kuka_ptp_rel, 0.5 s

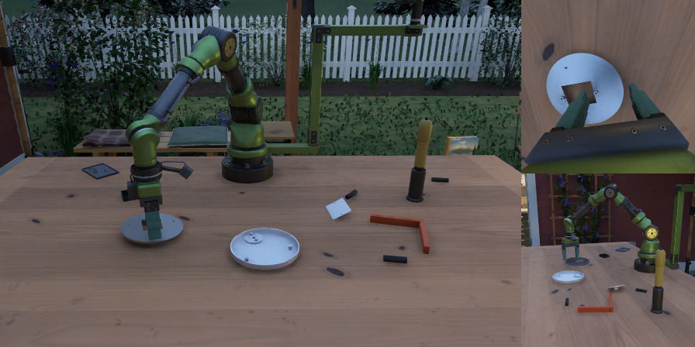R joints 15 41 -18 91 -1 60 18, 422 -214 42, 0 1 -100, 95 30 0, 73. Camera 1311 31 539, -92 1 -38, 1 100 0

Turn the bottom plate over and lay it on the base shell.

PTP_REL {A1 0.18, A2 1.07, A3 0.32, A4 0.24, A5 0.83, A6 -1.56, A7 0.25}
